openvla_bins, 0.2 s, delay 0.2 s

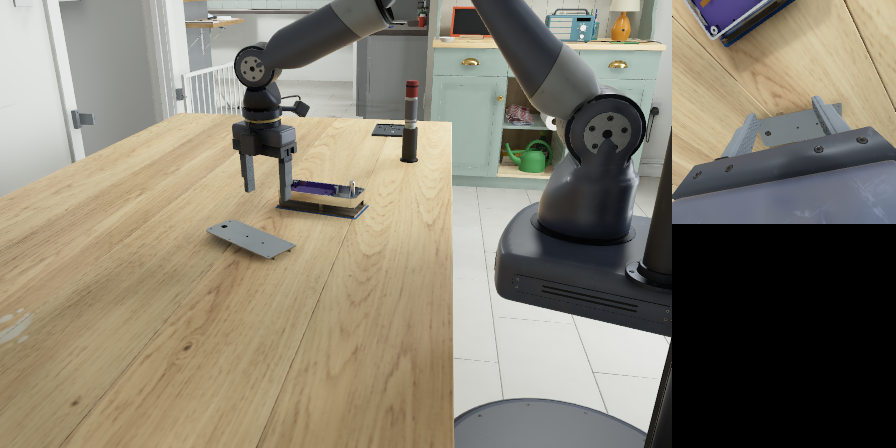R -126 -64 1071, 1 91 41, 84 21 -51, 74. Base. Camera 429, 0 -93 -38

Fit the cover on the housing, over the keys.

124 130 122 128 88 111 193 128 128 128
